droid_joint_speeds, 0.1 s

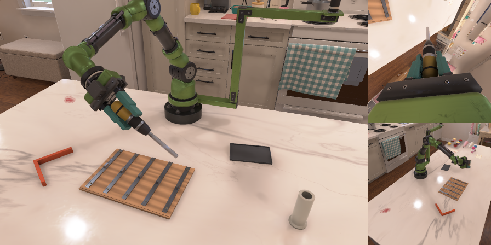R joints 27 28 16 83 32 85 -70, 516 47 293, 31 81 -49, -36 58 73, 35. Camera 988 351 632, -79 -28 -54, -33 95 -1

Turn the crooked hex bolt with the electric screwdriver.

[-0.32, 0.07, -0.11, -0.21, -0.45, -0.12, 0.41, 1.00]
